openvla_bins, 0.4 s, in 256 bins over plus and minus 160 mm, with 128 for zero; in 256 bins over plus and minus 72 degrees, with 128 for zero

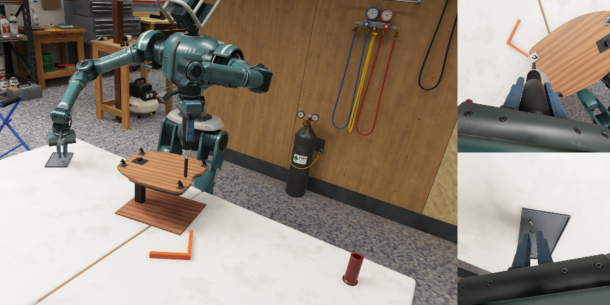R -756 10 1644, -23 78 58, -83 16 -54, 12. L -131 -56 1148, -9 91 41, -38 -41 83, 35. Base. Camera 808, 10 -91 -41

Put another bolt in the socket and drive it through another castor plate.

128 128 128 128 128 128 27 128 138 131 128 128 128 47 128 128 128
